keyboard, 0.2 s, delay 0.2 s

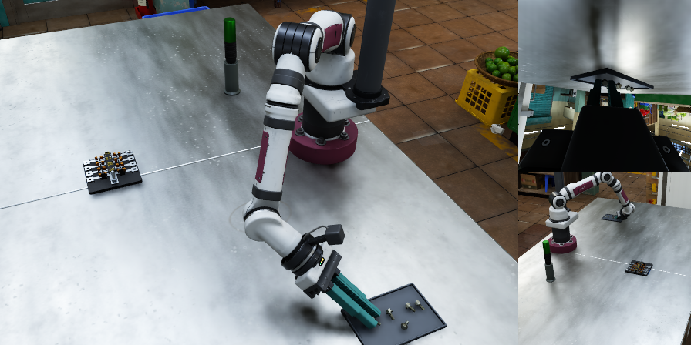R 186 711 493, 74 56 -36, 44 0 90, 11. Camera 728, 0 63 77, 100 0 0

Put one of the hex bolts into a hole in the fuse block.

> a2 r7 w1 x11
